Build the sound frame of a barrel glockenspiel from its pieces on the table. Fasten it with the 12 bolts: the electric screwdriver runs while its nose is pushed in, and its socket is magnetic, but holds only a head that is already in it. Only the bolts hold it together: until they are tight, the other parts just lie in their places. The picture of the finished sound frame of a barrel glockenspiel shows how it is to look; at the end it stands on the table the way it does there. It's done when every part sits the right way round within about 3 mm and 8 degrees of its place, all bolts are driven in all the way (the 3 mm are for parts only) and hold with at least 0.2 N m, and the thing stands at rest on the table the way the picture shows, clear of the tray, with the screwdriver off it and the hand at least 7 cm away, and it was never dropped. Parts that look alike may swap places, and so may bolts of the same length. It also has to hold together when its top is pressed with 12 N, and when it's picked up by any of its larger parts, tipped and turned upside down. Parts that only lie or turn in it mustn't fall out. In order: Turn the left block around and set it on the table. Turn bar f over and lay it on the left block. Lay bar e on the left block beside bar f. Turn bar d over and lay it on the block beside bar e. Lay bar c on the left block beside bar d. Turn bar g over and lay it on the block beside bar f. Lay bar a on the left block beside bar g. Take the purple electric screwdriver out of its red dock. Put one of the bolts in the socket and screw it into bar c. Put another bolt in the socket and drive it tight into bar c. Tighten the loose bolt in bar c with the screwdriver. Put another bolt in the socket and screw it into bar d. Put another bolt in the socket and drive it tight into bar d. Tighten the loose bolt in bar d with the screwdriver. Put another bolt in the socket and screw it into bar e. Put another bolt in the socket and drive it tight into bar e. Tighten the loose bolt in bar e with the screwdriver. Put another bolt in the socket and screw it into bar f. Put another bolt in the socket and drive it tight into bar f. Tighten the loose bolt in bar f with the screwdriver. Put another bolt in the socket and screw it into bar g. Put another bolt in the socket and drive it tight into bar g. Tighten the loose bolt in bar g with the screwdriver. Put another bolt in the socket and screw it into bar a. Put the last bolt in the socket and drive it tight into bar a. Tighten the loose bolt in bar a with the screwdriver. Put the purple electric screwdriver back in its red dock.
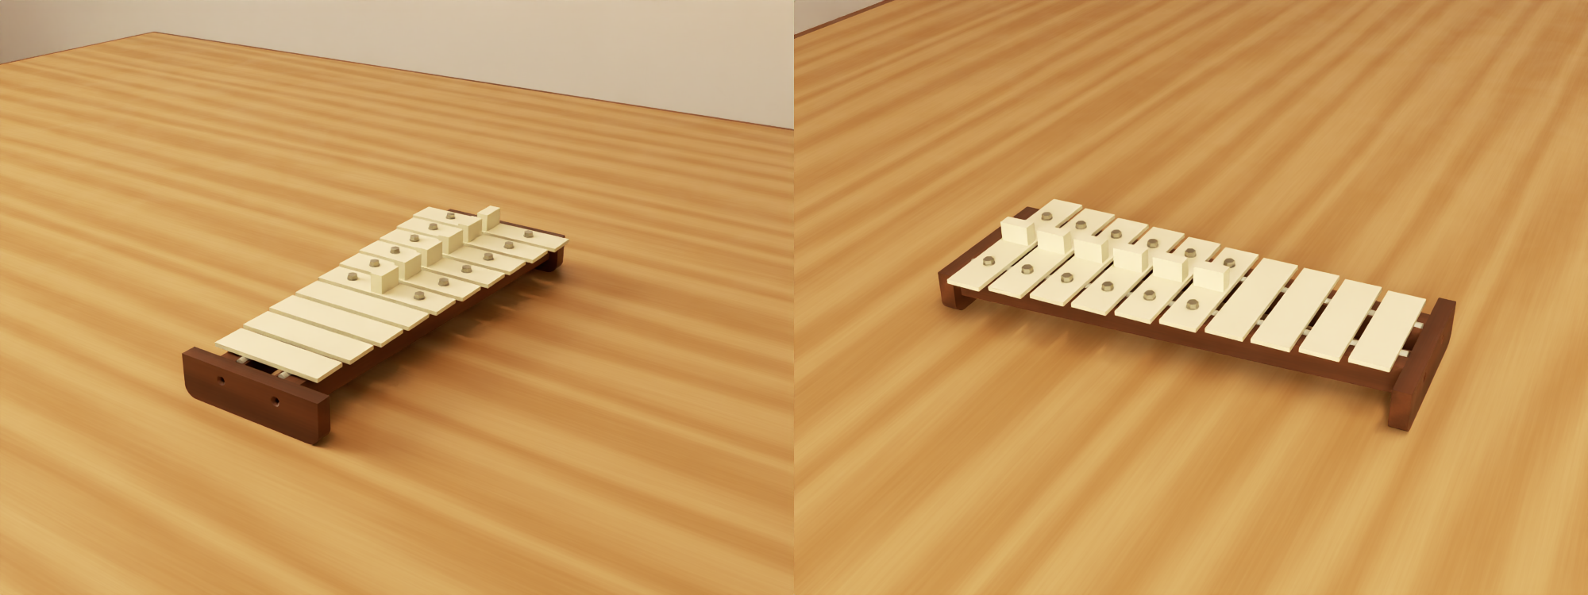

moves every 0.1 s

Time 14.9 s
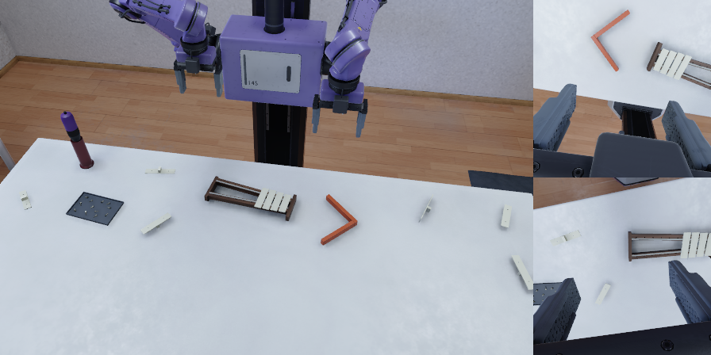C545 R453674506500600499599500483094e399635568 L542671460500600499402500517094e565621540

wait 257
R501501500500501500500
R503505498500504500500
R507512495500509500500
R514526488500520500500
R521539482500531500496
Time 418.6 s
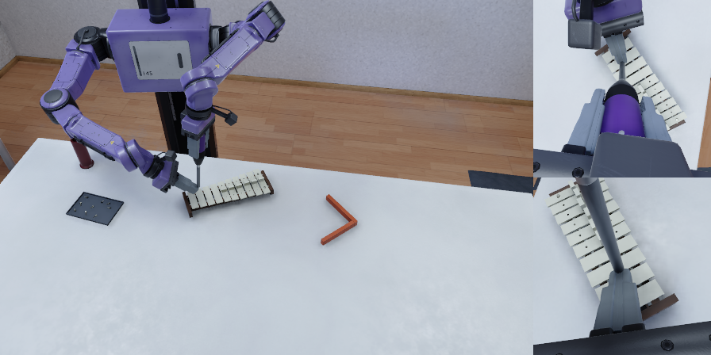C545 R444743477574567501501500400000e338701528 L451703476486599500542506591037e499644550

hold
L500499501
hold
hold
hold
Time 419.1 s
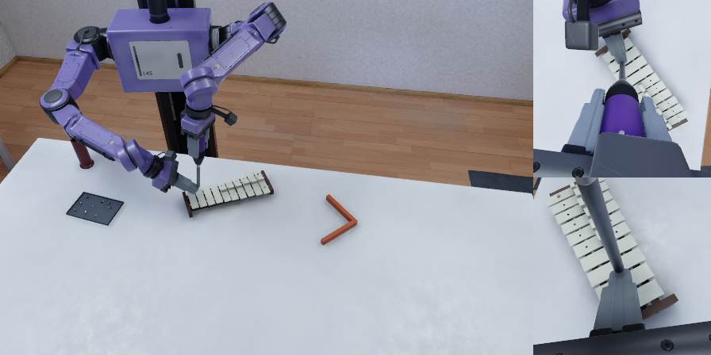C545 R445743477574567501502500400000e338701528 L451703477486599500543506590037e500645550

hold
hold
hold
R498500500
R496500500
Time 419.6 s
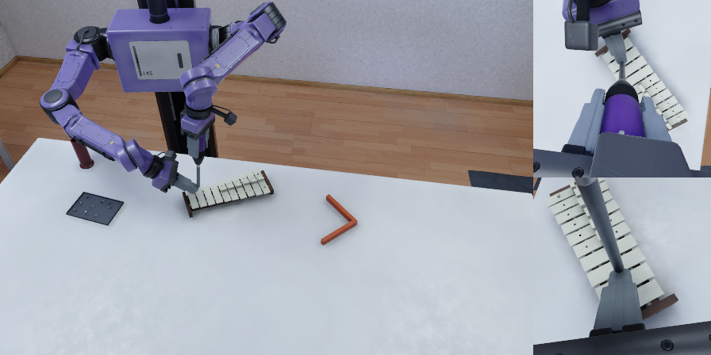C545 R444743477574567501502500400000e338701528 L451702477486599500543506590037e500644550

R492501500
R490501500
R491501500
R493501500
hold
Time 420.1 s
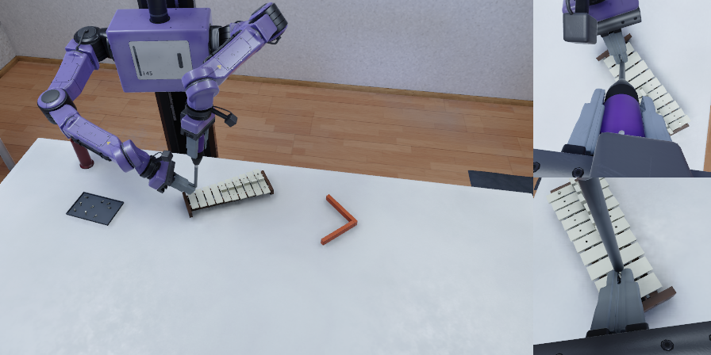C545 R442743477574567501502500400002e336701529 L450703477482598500543508590037e501645550

R497502500500500501538
hold
hold
R499499500500500500500
hold
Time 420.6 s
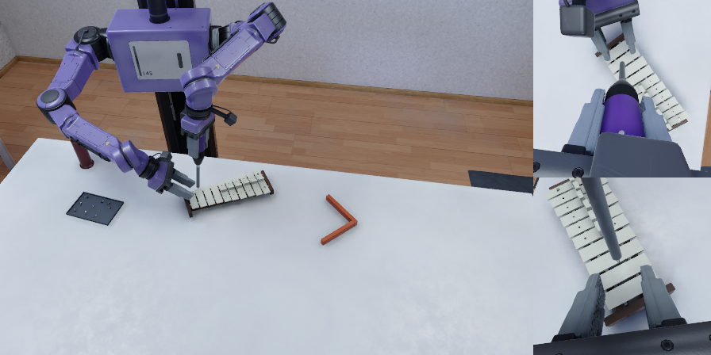C545 R441743477574567501502500400040e336701529 L451703477486599500543506590037e500645550

hold
hold
hold
hold
hold
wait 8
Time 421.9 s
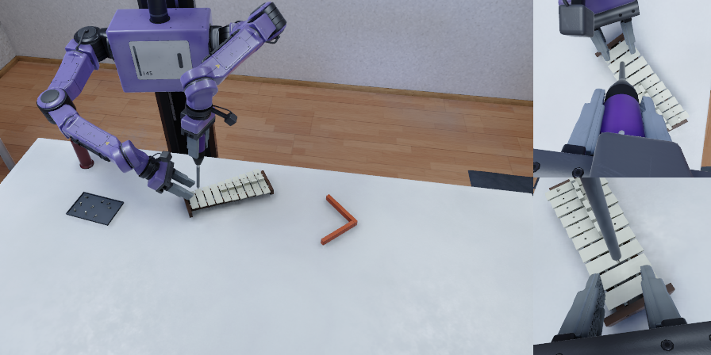C545 R441743477574567501502500400040e336701529 L451703477486599500543506590037e500645550

hold
hold
hold
hold
hold
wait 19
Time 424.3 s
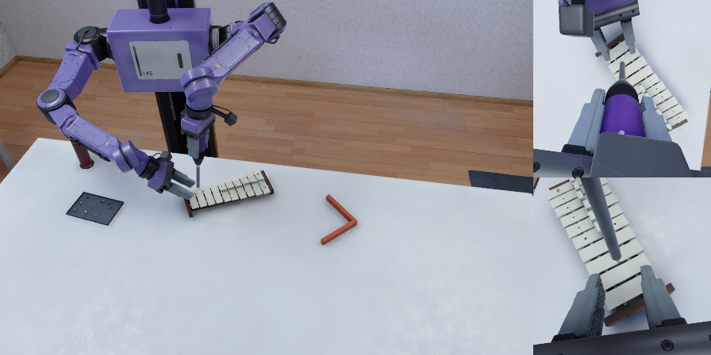C545 R441743477574567501502500400040e336701529 L451703477486599500543506590037e500645550

hold
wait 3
R497500501500500501500 L502499502500499500500
R492501501501501503500 L507499505
R478502503502502508500 L518500513501497498500
R459504504504503516500 L532501523501494497500
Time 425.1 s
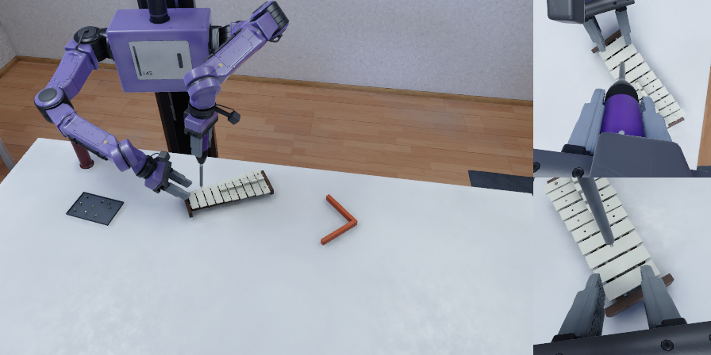C545 R437744477571571501500501400040e334700529 L455703479487599500541505591037e502644552

R441506506505503523469 L545503533501492495500
R429506507506504527500 L554504539501490494500
R424507508506505529500 L557505541501490493500
R421506508506506530500 L555506539501491494500e538504539
R421506507506506530500 L547509532501492495500
